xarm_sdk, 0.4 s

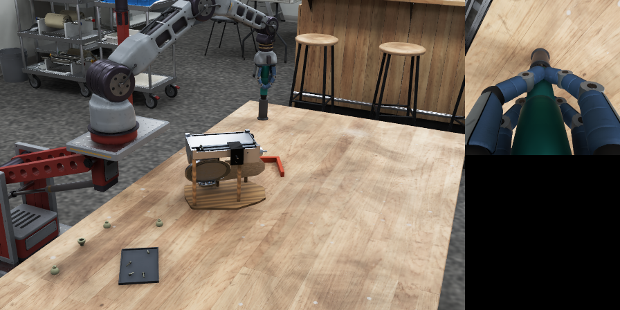R 599 665 152, 2 1 -100, 77 64 2, 0, tips 21 -3 144, 18 7 145, -18 3 144, -18 -8 145. Base. Camera 1390 -1491 825, -36 84 -40, 91 41 2
arm.set_servo_cartesian([598.5, 664.5, 151.9, 178.9, 0.5, 129.9])
arm.set_gripper_position(0)
arm.move_thumb(20.9, -3.3, 143.5)
arm.move_index(18.4, 7.0, 145.2)
arm.move_middle(-18.4, 2.7, 144.3)
arm.move_ring(-18.4, -7.7, 145.1)
base.move(0.0, 0.0, 0.0)

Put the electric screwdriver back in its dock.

arm.set_servo_cartesian([597.8, 664.0, 143.5, 178.9, 0.5, 129.9])
arm.move_thumb(18.3, 13.7, 133.0)
arm.move_index(18.4, -23.4, 124.4)
arm.move_middle(-18.4, -25.7, 123.4)
arm.move_ring(-18.4, 23.4, 124.8)
base.move(0.0, 0.2, 0.0)
